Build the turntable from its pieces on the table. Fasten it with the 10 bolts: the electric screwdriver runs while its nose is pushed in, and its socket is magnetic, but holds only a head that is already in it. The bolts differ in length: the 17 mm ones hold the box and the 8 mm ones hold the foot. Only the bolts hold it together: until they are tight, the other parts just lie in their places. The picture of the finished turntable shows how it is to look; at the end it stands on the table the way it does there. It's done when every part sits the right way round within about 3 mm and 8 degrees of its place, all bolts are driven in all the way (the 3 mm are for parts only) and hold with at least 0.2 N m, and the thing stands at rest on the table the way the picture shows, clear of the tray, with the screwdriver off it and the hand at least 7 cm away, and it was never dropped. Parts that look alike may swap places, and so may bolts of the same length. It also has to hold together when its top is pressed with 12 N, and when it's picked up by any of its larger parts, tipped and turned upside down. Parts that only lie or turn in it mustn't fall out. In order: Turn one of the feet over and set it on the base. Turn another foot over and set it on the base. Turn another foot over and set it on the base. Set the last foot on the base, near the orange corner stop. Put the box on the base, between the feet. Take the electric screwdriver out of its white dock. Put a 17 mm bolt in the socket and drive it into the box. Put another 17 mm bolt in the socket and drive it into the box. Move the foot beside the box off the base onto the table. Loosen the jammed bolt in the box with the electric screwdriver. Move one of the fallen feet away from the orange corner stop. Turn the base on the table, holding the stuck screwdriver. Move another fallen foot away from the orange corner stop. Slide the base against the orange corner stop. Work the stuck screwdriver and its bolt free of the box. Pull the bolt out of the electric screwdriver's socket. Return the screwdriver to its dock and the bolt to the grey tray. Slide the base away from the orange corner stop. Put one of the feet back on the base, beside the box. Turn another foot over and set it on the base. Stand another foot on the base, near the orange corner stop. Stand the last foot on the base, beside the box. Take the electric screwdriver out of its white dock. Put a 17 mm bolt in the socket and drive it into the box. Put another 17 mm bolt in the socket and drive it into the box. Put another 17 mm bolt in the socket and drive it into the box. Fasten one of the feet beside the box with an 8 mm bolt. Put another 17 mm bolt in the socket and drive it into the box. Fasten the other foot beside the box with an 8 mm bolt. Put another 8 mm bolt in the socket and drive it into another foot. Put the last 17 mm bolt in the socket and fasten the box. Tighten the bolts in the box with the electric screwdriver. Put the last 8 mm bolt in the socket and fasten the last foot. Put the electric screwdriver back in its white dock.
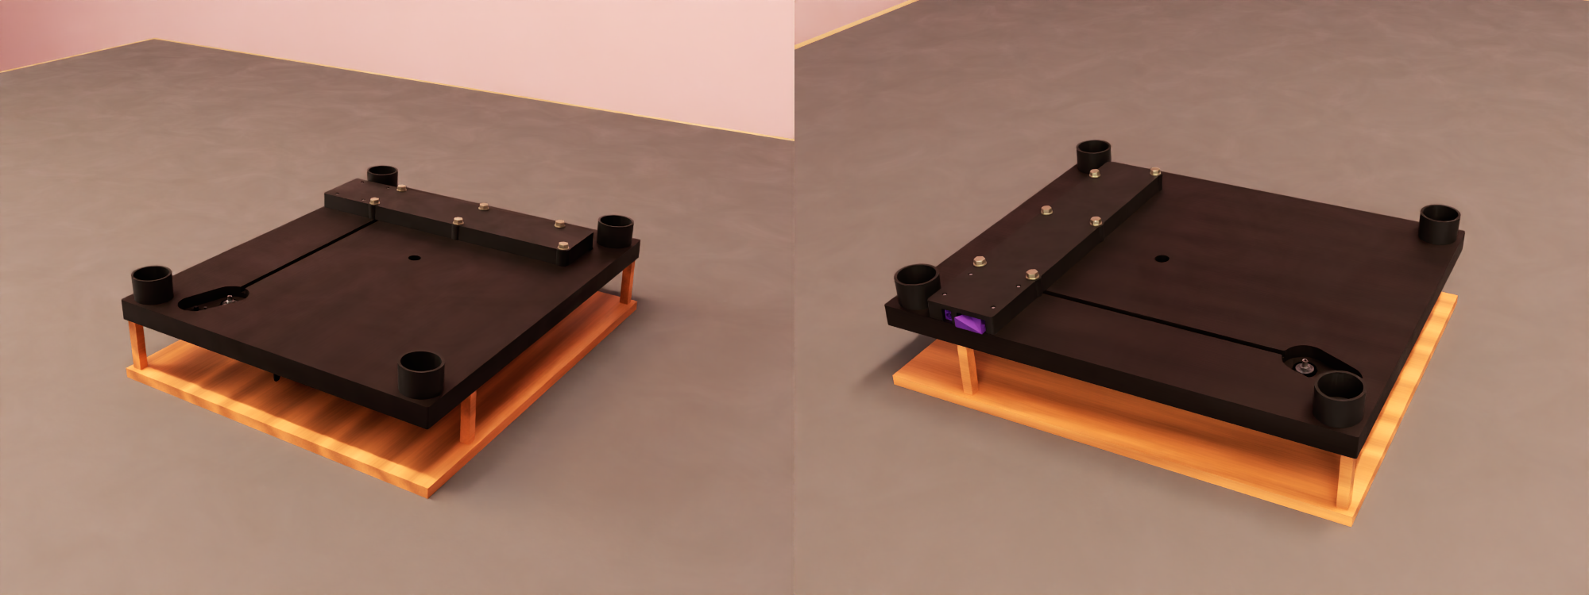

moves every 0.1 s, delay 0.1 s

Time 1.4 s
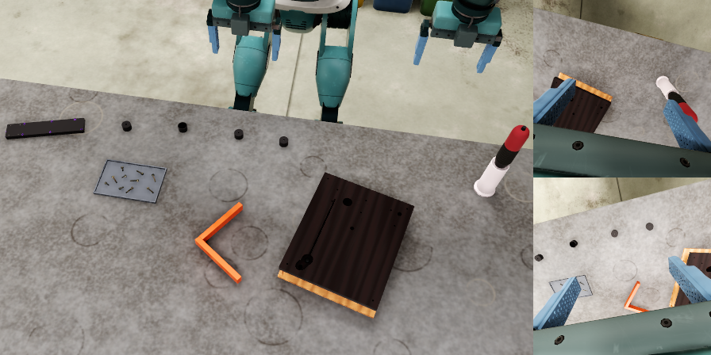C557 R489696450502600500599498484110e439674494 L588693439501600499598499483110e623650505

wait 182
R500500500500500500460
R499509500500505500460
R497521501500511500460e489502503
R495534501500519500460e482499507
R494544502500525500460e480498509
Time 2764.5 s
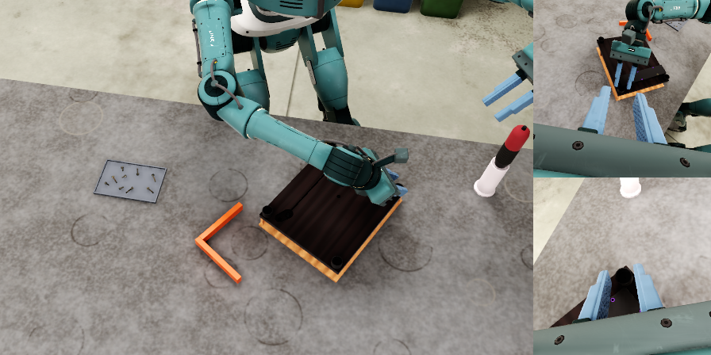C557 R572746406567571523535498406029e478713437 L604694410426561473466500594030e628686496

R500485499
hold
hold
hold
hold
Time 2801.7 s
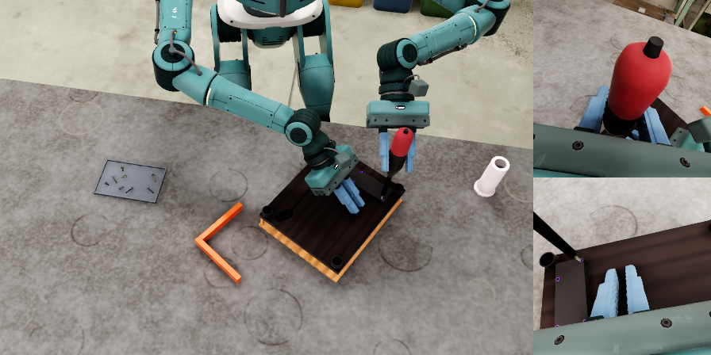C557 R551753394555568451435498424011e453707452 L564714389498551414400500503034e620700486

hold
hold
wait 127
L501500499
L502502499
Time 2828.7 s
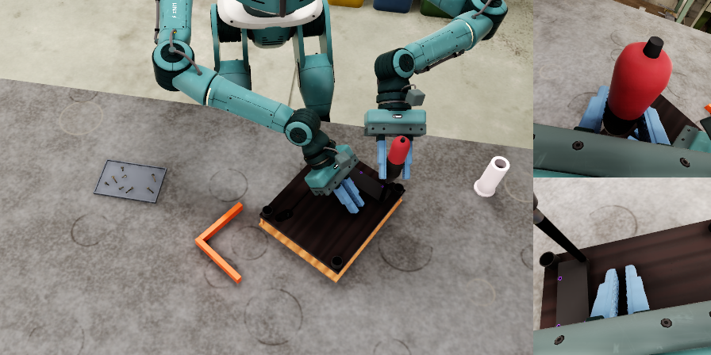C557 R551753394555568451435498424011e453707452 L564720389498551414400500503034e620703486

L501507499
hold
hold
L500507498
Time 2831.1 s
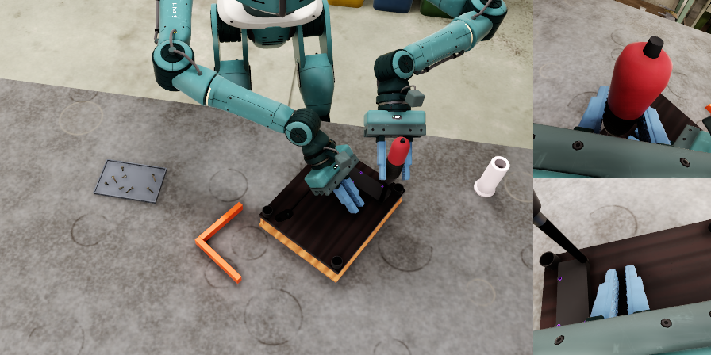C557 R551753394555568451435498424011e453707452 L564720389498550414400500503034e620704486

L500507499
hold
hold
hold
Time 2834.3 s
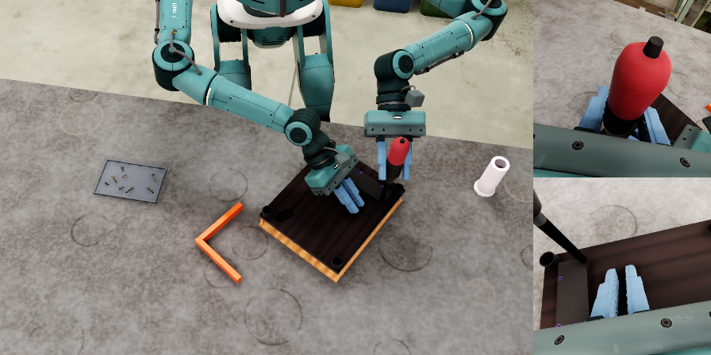C557 R551753394555568451435498424011e453707452 L564720389498550414400500503034e620704486

hold
hold
hold
hold
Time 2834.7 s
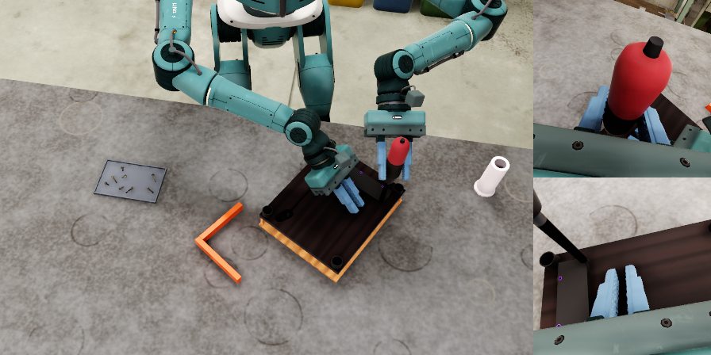C557 R551753394555568451435498424011e453707452 L564720389498550414400500503034e620704486

hold
hold
hold
hold
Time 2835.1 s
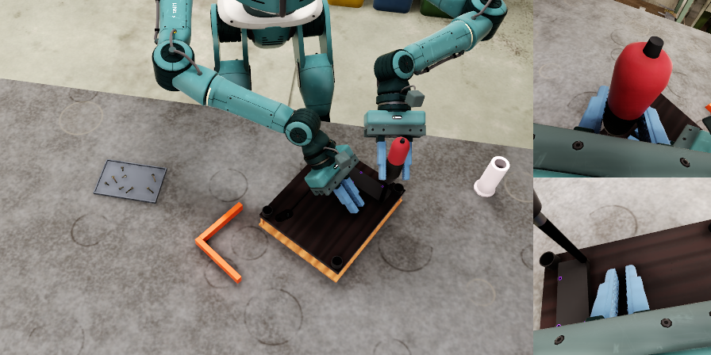C557 R551753394555568451435498424011e453707452 L564720389498550414400500503034e620704486

hold
hold
hold
hold
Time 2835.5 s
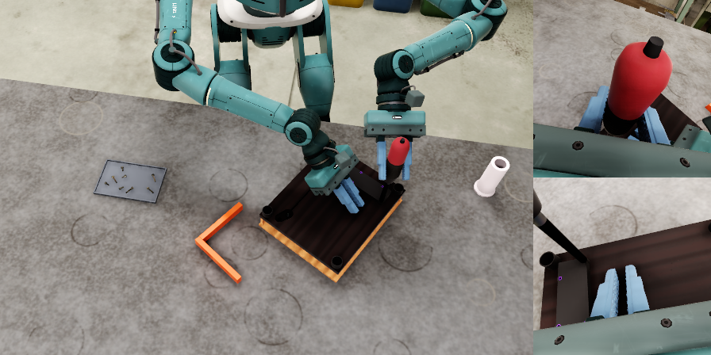C557 R551753394555568451435498424011e453707452 L564720389498550414400500503034e620704486

hold
hold
hold
hold
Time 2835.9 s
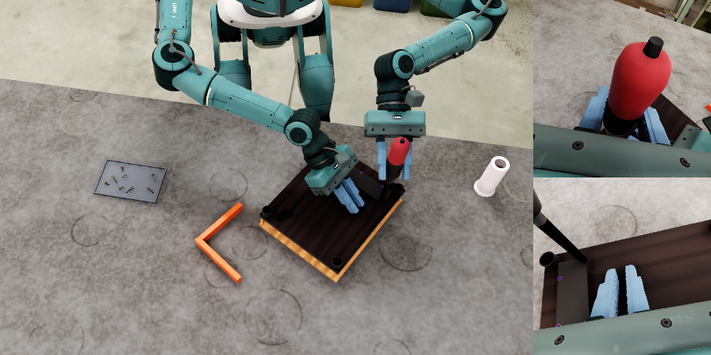C557 R551753394555568451435498424011e453707452 L564720389498550414400500503034e620704486

hold
hold
hold
hold
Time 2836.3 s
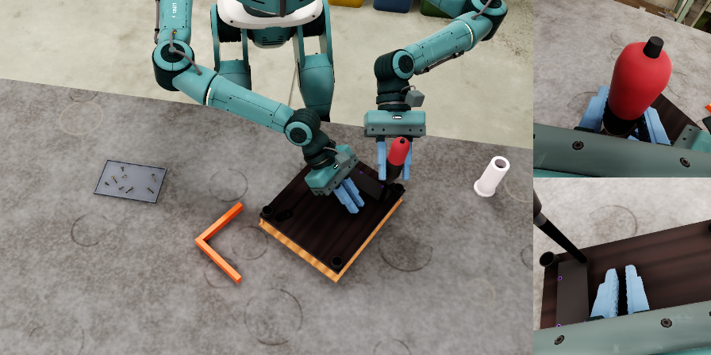C557 R551753394555568451435498424011e453707452 L564720389498550414400500503034e620704486

hold
hold
L500505499
L500502499
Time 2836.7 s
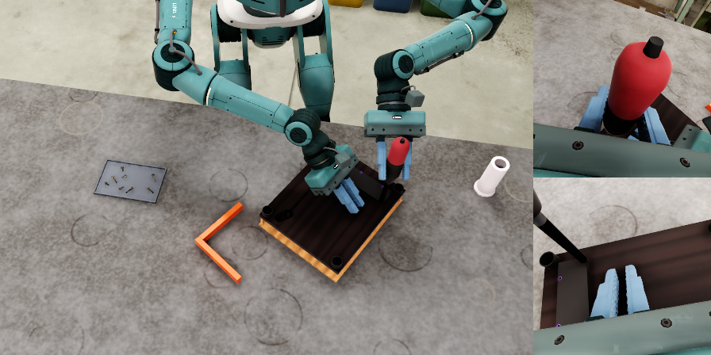C557 R551753394555568451435498424011e453707452 L564720389498550414400500503034e620703486

L500500499e500495499
Re502503500 L500498499
L501497499e499497499
L501495499
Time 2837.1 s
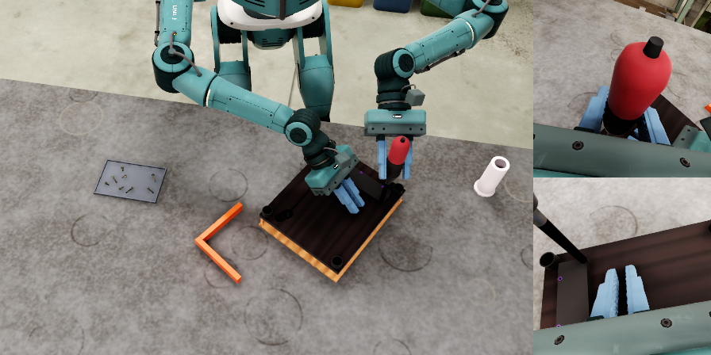C557 R551753394554569452435498424011e453708452 L564720389498551414400500503034e620701486

hold
hold
hold
hold
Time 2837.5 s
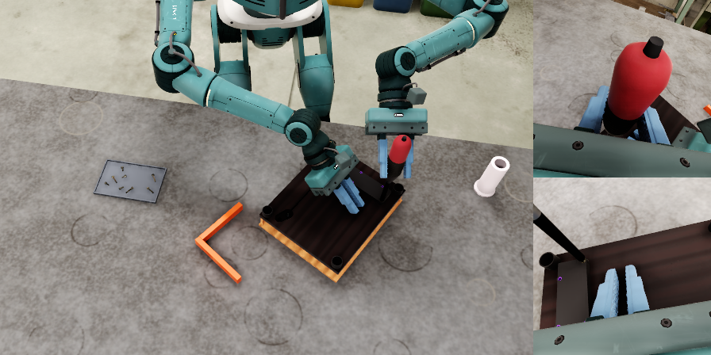C557 R551753394555568451435498424011e453708452 L564718389498551414400500503034e620701486

hold
hold
hold
hold
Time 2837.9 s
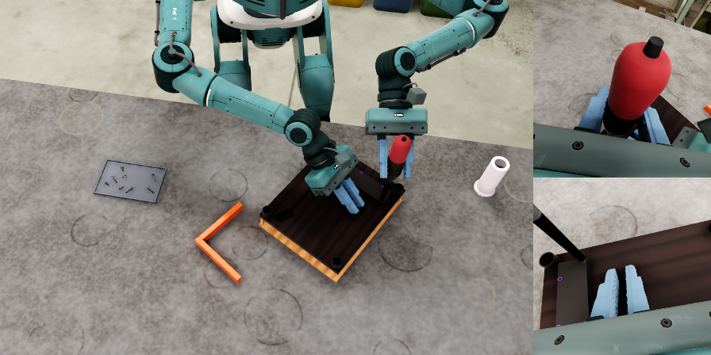C557 R551753394555568451435498424011e453708452 L564718389498551414400500503034e620701486

hold
hold
hold
hold
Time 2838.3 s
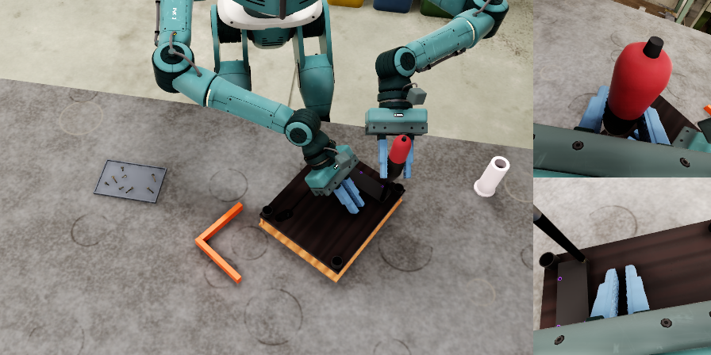C557 R551753394555568451435498424011e453708452 L564718389498551414400500503034e620701486

hold
hold
hold
hold
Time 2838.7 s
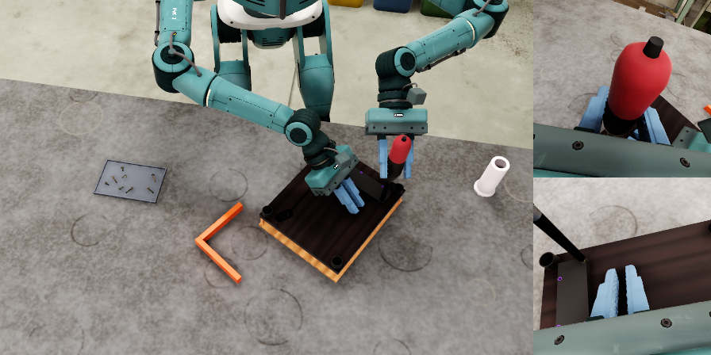C557 R551753394555568451435498424011e453708452 L564718389498551414400500503034e620701486

hold
hold
hold
hold
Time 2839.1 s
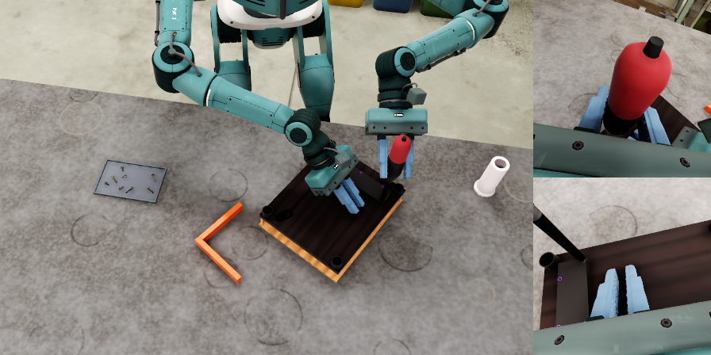C557 R551753394555568451435498424011e453708452 L564718389498551414400500503034e620701486

hold
hold
hold
hold
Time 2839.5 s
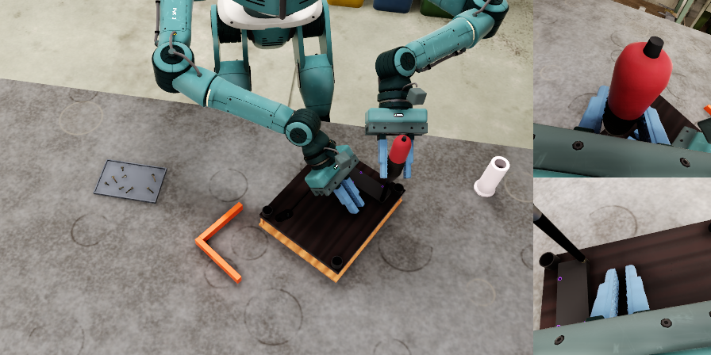C557 R551753394555568451435498424011e453708452 L564718389498551414400500503034e620701486

hold
hold
hold
hold
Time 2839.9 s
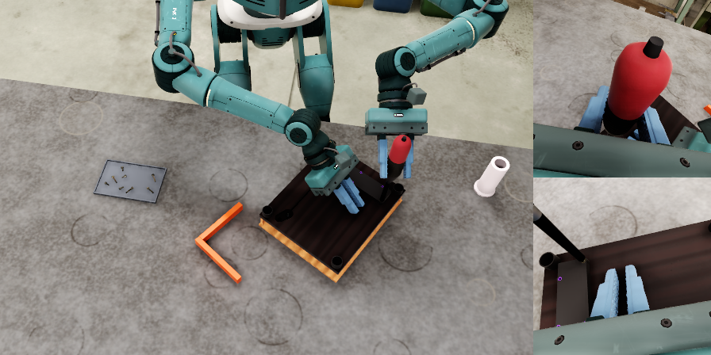C557 R551753394555568451435498424011e453708452 L564718389498551414400500503034e620701486

hold
hold
hold
hold
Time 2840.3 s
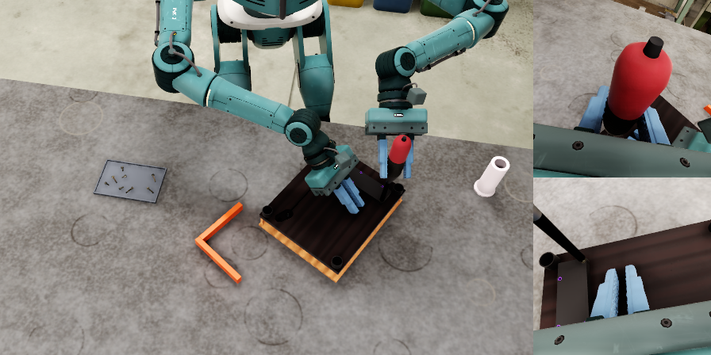C557 R551753394555568451435498424011e453708452 L564718389498551414400500503034e620701486

hold
hold
hold
hold
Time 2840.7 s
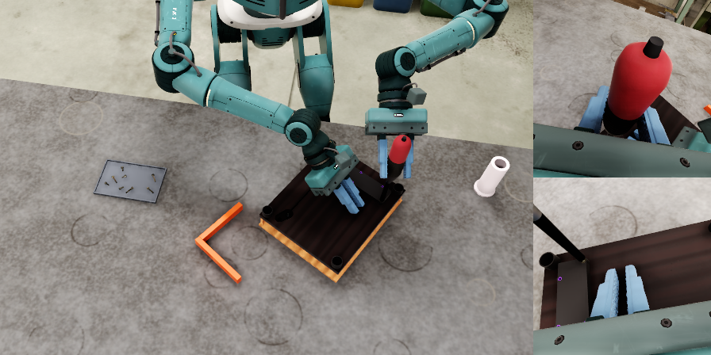C557 R551753394555568451435498424011e453708452 L564718389498551414400500503034e620701486

hold
hold
hold
hold
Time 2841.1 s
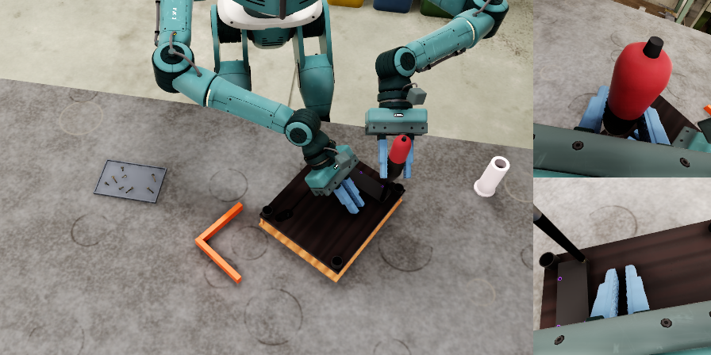C557 R551753394555568451435498424011e453708452 L564718389498551414400500503034e620701486

hold
hold
hold
hold
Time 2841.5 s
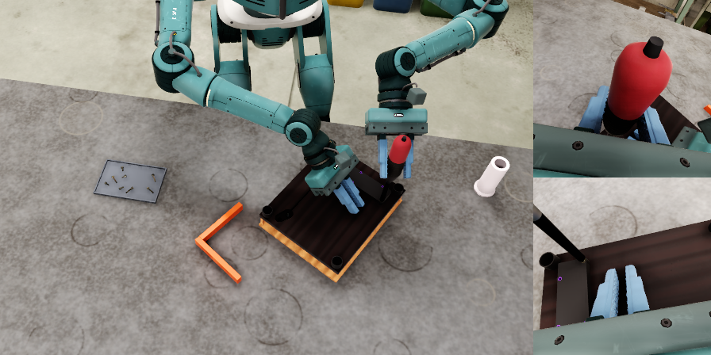C557 R551753394555568451435498424011e453708452 L564718389498551414400500503034e620701486

hold
hold
hold
hold
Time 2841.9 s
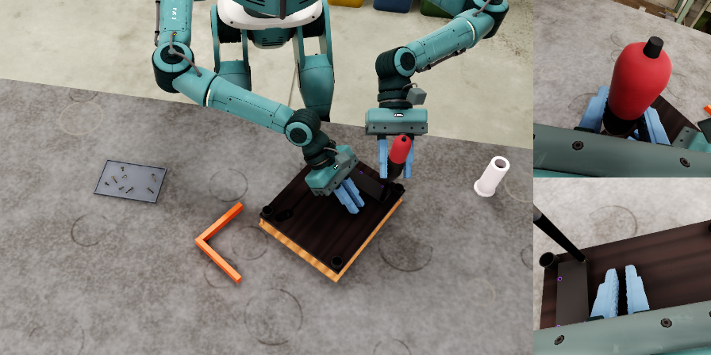C557 R551753394555568451435498424011e453708452 L564718389498551414400500503034e620701486

hold
hold
hold
hold
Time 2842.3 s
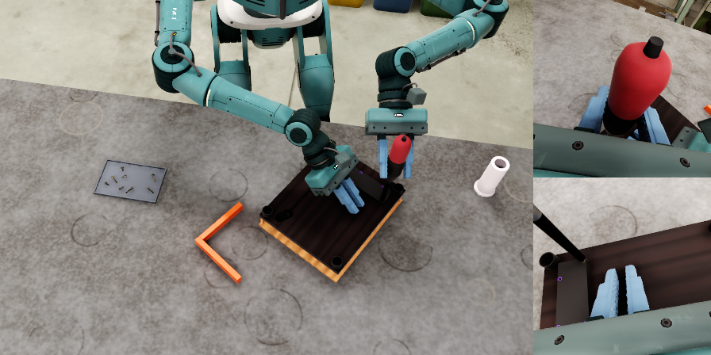C557 R551753394555568451435498424011e453708452 L564718389498551414400500503034e620701486

hold
L500496500
L500488500
R498504501 L499485501
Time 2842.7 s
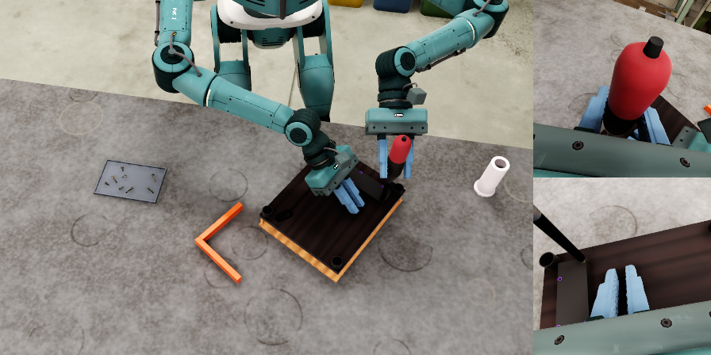C557 R551753394555568451435498424011e453708452 L564717389498551414400500503034e620701485

R496495503 L500491500
R491486504 L500498500
R482481506500497502500
R470485509500492505500
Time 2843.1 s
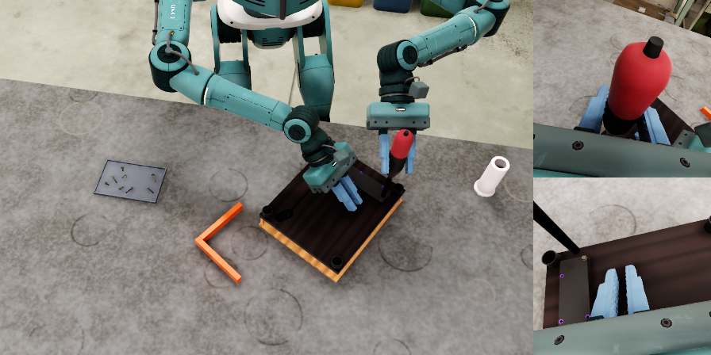C557 R548749395554569452436497424011e448705452 L564714389497551414400500503034e620700485

R459491508500488508500
R452495507500485510500
R448495508500484511500
R447496509500483511500
